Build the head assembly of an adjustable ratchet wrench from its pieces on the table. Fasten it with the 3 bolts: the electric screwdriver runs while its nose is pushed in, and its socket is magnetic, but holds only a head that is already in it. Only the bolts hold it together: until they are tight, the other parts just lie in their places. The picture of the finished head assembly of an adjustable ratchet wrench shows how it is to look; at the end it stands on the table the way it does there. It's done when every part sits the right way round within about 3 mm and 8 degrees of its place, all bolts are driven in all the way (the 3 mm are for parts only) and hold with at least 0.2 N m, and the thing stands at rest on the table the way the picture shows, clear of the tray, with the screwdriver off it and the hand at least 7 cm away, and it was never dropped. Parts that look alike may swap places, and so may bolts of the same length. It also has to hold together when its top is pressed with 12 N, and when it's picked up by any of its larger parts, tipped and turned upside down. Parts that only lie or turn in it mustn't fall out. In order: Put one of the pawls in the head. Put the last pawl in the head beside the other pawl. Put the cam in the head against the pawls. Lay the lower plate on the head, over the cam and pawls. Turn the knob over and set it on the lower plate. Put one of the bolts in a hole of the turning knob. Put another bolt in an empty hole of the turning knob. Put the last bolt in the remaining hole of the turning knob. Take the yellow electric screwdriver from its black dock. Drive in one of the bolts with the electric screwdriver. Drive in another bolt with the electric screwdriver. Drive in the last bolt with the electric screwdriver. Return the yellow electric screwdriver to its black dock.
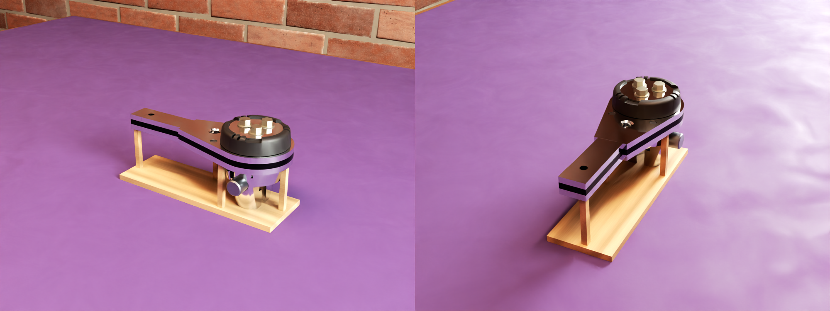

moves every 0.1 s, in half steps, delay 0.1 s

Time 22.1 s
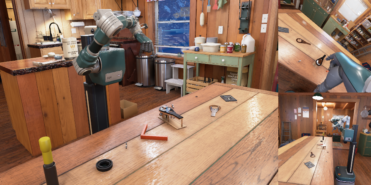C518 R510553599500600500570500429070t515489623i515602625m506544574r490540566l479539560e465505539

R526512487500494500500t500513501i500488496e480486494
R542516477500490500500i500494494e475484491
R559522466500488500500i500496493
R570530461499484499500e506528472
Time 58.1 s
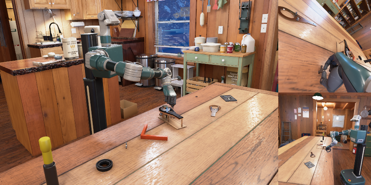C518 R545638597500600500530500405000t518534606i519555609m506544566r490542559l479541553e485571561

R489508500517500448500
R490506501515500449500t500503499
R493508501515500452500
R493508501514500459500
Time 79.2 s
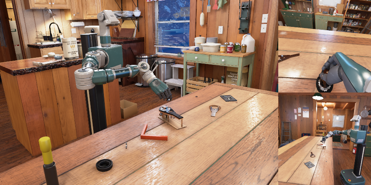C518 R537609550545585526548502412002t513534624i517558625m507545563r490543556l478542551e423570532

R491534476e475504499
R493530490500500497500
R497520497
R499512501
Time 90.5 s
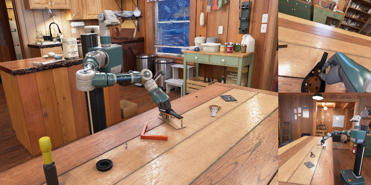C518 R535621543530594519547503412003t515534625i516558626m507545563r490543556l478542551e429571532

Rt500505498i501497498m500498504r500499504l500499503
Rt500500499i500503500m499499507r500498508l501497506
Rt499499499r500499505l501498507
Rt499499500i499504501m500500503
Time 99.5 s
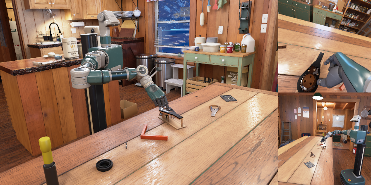C518 R530615542530594519547503412052t515502626i514595626m506544574r490540566l479539559e423568532

Rt500491498
hold
hold
hold
hold
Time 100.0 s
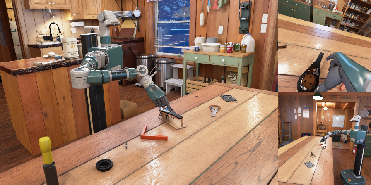C518 R530615542530594519547503412071t515488623i515605623m506544574r490540566l479539559e423568532

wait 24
Rt500502501i500493502
R494498500499496501500t500507501i500486502
R490498498499492501500t500512501i500483496
R480500497497482503500t500513501i500487493
R470502498494474506500i500496495
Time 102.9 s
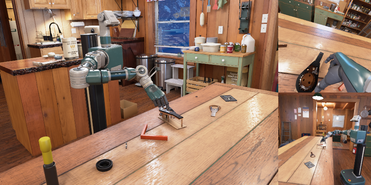C518 R527615541527594520553502415051t515499626i515586621m506544574r490540566l479539559e420567532

R458502493493464507500i500498495
R448500489491454508500t500501497
R442498486490448510500t500504495
R441498487487446510500t500504494
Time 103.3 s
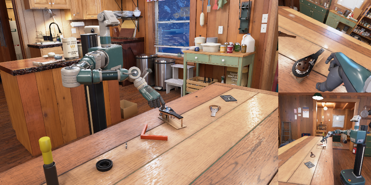C518 R516616539515597520577502436044t515505623i515584616m506544574r490540566l479539559e408565533

R441500487487446507500t500504492
R439502488486446505500t500503500i500497500
R440502486484446504500t500499501i500500501
R440502486486446502500t500500498
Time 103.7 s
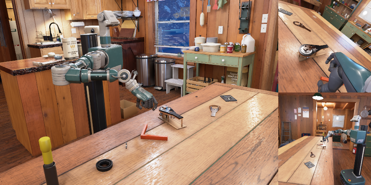C518 R503616536504599513596500471039t515509620i515583616m506544574r490540566l479539559e395563536

R441502484486446502500i500501500
R445502486484448501500
R455502490487456498500
R465502495490464498500
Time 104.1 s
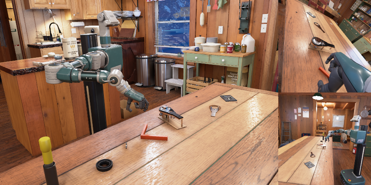C518 R492617532500600504600499507040t515509616i515584616m506544574r490540566l479539559e387561539

R475502496493474498500
R486502500496484501500
R493500501499492501500
hold
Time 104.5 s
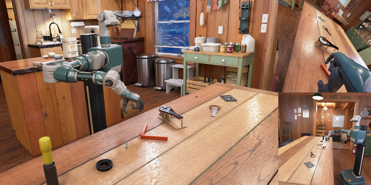C518 R488618531500600500598500521040t515509616i515584616m506544574r490540566l479539559e385561540

hold
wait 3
B501498500
B502493500
B505484500
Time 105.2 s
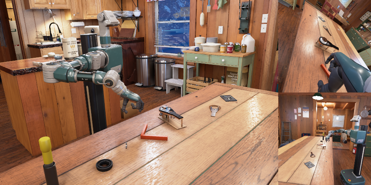C518 R488617530500600500598500521040t515509616i515584616m506544574r490540566l479539559e385561539

B508475500
B511467501
B513462501
B514457501
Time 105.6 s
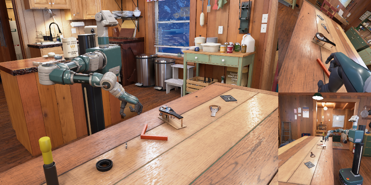C518 R486618516500600500598500521040t515509616i515584616m506544574r490540566l479539559e383561525

B515455500
B515454500
B515455500
B514458501
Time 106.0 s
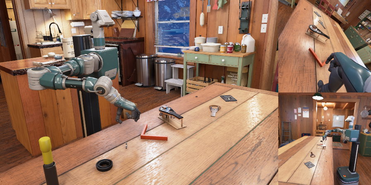C518 R482618496500600500598500521040t515509616i515584616m506544574r490540566l479539559e380561505

B513463501
B511469501
B508476500
B505484500
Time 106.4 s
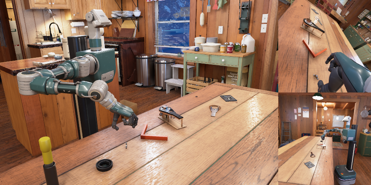C518 R480618481500600500598500521040t515509616i515584616m506544574r490540566l479539559e378561490

B502492500
hold
hold
hold
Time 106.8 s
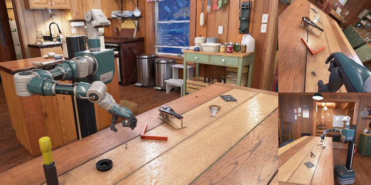C518 R480617480500600500598500521040t515509616i515584616m506544574r490540566l479539559e377561488

hold
hold
hold
hold
hold
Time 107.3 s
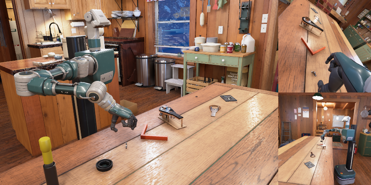C518 R480617480500600500598500521040t515509616i515584616m506544574r490540566l479539559e377561488

hold
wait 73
R500500503499498499500t500506492i500495492
R500502503497494500500t501511491i501489491
R500506503494486500500t501512492i501489493
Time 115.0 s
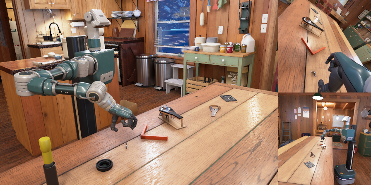C518 R480618480500600499597500523031t515515609i516578610m506544574r490540566l479539559e377561488

R500508503492474497500t502510497i502491498
R498512504486464494500t500502499i500499499
R500514506483456491500t500503499i500498499m500500498r500500498l500501499
R500518506482448490500t500505498i500496498m500500497r500500497l501500497
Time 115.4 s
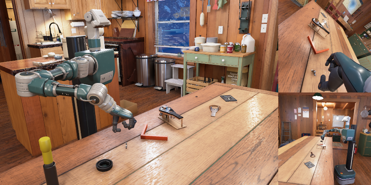C518 R480620480506599491589499547020t516523606i517571607m506544574r490540565l479539559e379561487

R501520504482446490500t501507498i501494498m500500497r500500497l501500497
R501522504485446487500t501507498i501494498m500500497r500500497l501500497
R500522506485444484500t501505499i501495499m500500497r500500497l500500497
R500520506486444483500m500500497r500500497
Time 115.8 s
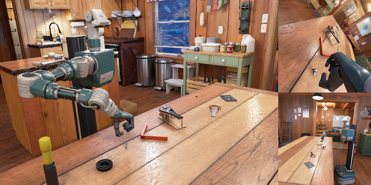C518 R481625480521597484563500578008t517531604i518564605m506544570r490540561l479539555e381563486

R501520504488444481500t500494503i499504503m500500505r500501504l500500504
R500520503491446481500i499506503l499501504
R500518500492446480500i499505502
R500516500495450480500t500498500r500500502l500500502
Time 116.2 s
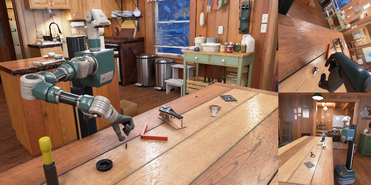C518 R482629480540591489527500596015t517526607i517568608m506544574r490541565l478540558e385565485

R501514501496458484500
R501510504497470489500
R501504504499480493500
R498500504499488496500
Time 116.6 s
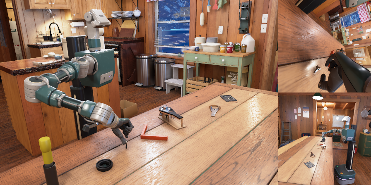C518 R483632481550587499503500600016t517525606i517569608m506544574r490540566l479539560e389567484

R497500503
hold
hold
hold
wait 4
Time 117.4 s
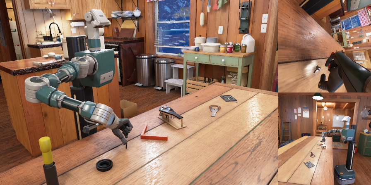C518 R482632481550586499501500600016t517525606i517569608m506544574r490540566l479539560e389567484

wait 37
R500500503501500499500t500501500i500499500
R498502504502500496500t500503499i501497499m500500498r500500499l500500499
R497504506499500490500m500500497r500500497l500500497
R494510506499500484500t500503499i500497499m500500497
R493514507501502480500t500502500m500500497r500500497l500500497
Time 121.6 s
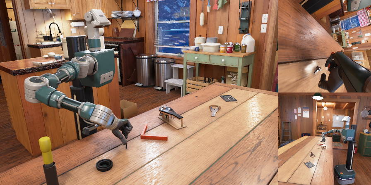C518 R482633481555584499501500600012t517528605i518566607m506544572r490540564l479539558e387567484

R496516507501502480500t500499501i499501501m500500503r500500502l500500502
R500514506500500486500r500500502l500500502
R504512504m500500503
R504508502500500497500r500500502l500500501
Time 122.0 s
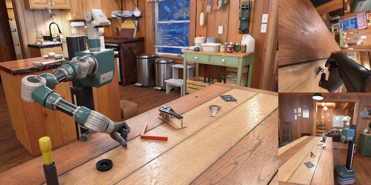C518 R482636482564577500501500600012t517528606i517566608m506543574r490540565l479539558e385567485

Rl500500501
Rr500500501
Rt500501500i500498500
Rt500505500i501495500
hold
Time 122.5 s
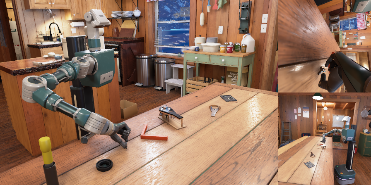C518 R482637482564576500501499600012t517528606i517566608m506544574r490540566l479539559e385567485

Ri501495500
Rt500502500i500495500
Ri500495500
Rt500502500i500495500
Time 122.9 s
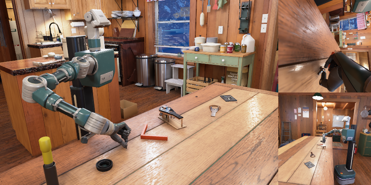C518 R482637482564576500501500600004t517533606i518559608m506544574r490540566l479539559e385567485

Rt500503500i501495500
Rt500503500i501495500
Rt500499500i500499499
Rt501502498i501497497m500500498r500500498l500500499
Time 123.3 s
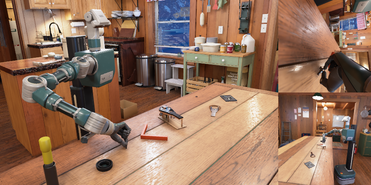C518 R482636482564576500501500600001t517534607i519556609m506543574r490540566l479539559e385567485

Rm500500497r500500497l500500497
Rt501504498i501496498m500500497
Rt500503499m500500497r500500497
Rm500500497r500500497l501501498
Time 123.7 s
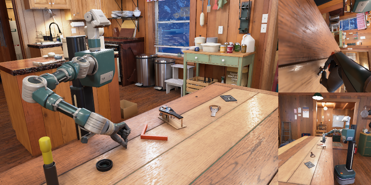C518 R483636482564576500501499600000t518534606i519556608m506544571r490540563l479539557e385567485

Rm500500497l501501498
Rm500500497r500501498l500501498
Rr500501498
hold
Rl500500499
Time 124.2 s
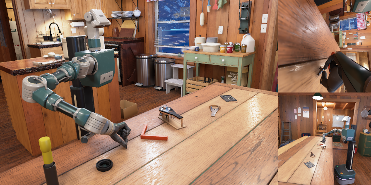C518 R482636482564576500501499600000t517534606i519556608m506544567r490541559l479540554e385567485

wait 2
R501500501500500508500
R504500502499500520500
R508498503499500534500i500496498
R510498505499500545500e554504484
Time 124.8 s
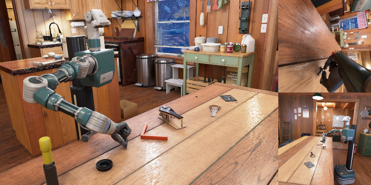C518 R483637482557582500501500600000t517535606i519556608m506544567r490541559l479540553e389568484

R511498503499500551500
R513498502500500555500t501502499
R513502502501500557500
R513504502498500557500
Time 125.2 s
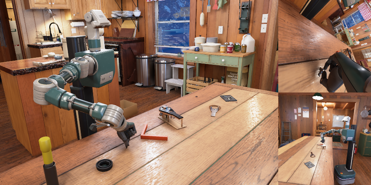C518 R484637482521598500501499600000t517534606i519555608m506544567r490541559l479540553e406569480

R511506503498500557500t501503499
R511506503500500555500
R510506502500500555500
R508506503499500554500
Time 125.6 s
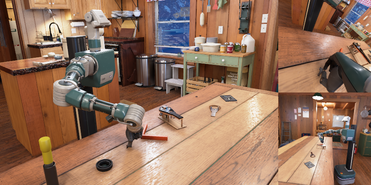C518 R485639482480598501501499600000t518534606i519555608m506544567r490541559l479540553e427572482

R507506504499498545500
R504506504499498537500
R503504503499500525500
R500502503498500516500
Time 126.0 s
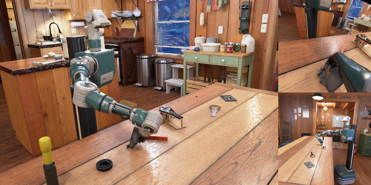C518 R485640482450587501501500600000t518534606i519555608m506544567r490541559l479540553e443575486

R500500503498500507500
R499500501500500503500
hold
hold
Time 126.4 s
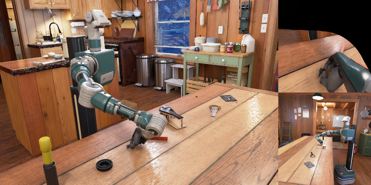C518 R485640482446584501501500600000t518534606i519555608m506544567r490541559l479540553e445576487

hold
R498498504
Rt500502499i500498499
Rt500501500i500499500
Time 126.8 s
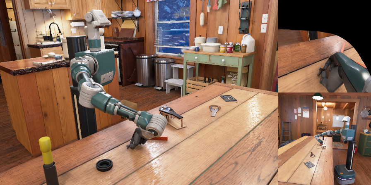C518 R485640482446584501501500600000t518534606i519555608m507544567r490541559l479540553e445576487

Rt500499500i500501500
Rt500498500i500502500
Rt500497500i500503500
Rt500494501i499508500m500500502r500500502l500500502
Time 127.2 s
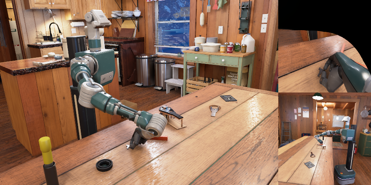C518 R485640482446584501501500600002t518533606i519556608m506544567r490541559l479540553e444576487

Rt500497500m500500505r500499505
Rm500500506
Rt499499500i499503500m500500505r500499504l500500502
R500494503t499498500i499503500e507492502
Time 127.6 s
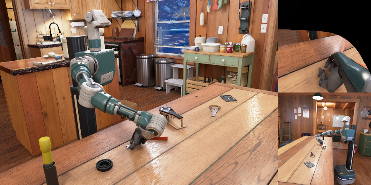C518 R485640482446584501501500600009t518530606i518563608m507543572r491540564l478540555e444576487

R499490501500500497500r500500502l500500502
R500480500499502487500t499495500i499506500l501499503
R499472496499506479500m500500501
R496468493499508467500
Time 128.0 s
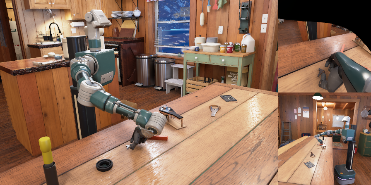C518 R486637481451587501502500600015t517526607i517568608m507543574r491540566l479540558e440572485

R497470491498508460500
R499476493498508466500t500499500
R500484497499506479500
R500492500499504490500
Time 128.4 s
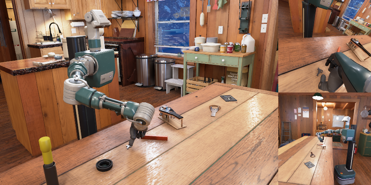C518 R486632479473596502508500600019t517524607i517571608m506543574r491540566l479539559e427569481

hold
hold
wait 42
Rt501497505i499504507
Rt501488514i498515515
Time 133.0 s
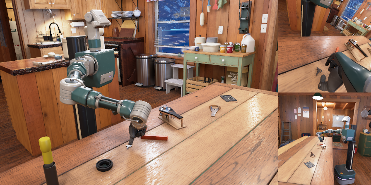C518 R486632479476597502509500600019t517523607i517571608m506543574r491540566l479539559e426569481

Rt500475517i498527515
Rt500471511i500526508
Rt500478503i501515502
Rt498489499i501508499
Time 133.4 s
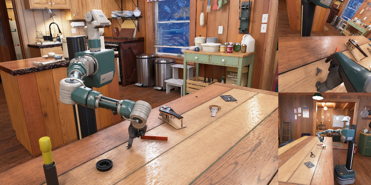C518 R486632479476597502509500600062t517496624i515601625m507543574r491540566l479539559e426569481

Rt497495499
Rt498498499
hold
hold
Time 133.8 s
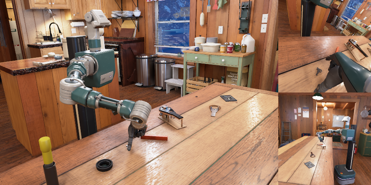C518 R486632479476597502509500600072t515488623i515606624m506543574r491540566l479539559e426569481

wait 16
Rt500506502i500498501
Rt500512502i500492502
R497500503t500514501i500489501
R493502501500504500500i500488501
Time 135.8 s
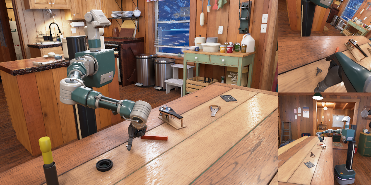C518 R486632479476597502509500600062t515495624i515600625m507543574r491540566l479539559e426569481

R489504503500506500500i500489500
R490506504500506500500i500488500
R491506505499506499500t500488498i500489500
R491506503499506499500i500489500
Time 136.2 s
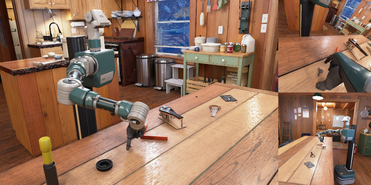C518 R485633479476597503513500599046t515503625i515585626m507543574r491540566l479539559e423570481

R490506501499506501500t500491500i500488500
R493506501t500497500i500488500
R496504504500502500500i500487500
R497502503t500502501i500495500
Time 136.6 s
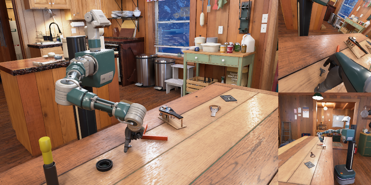C518 R483635479476597503516501599050t515492624i515570626m507543574r491540566l479539559e421570481

R498502504t500512502i501494498m500500499r500500499l500500499
R498502504t500523502i502486495m500500497r500500497l500500498
R498502504t501532500i503477491l500500497
R500502503t501525498i503481492m500500497r500500497
